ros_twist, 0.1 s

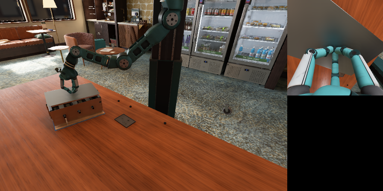R 245 -556 163, -4 -2 -100, -67 74 1, 2, tips 0 -14 151, 6 3 150, -6 3 150. Base. Camera 1019 -18 616, -86 -11 -50, -13 99 1

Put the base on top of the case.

twist: {linear: {x: -0.002, y: -0.002, z: -0.032}, angular: {x: -0.03, y: -0.01, z: 0.00}}
gripper: {position: 0.026}
thumb: {thumb_x: 0.000, thumb_y: 0.000, thumb_z: 0.000}
index: {index_x: 0.000, index_y: 0.000, index_z: 0.000}
middle: {middle_x: 0.000, middle_y: 0.000, middle_z: 0.000}
cmd_vel: {linear: {x: 0.000, y: 0.000}, angular: {z: 0.00}}
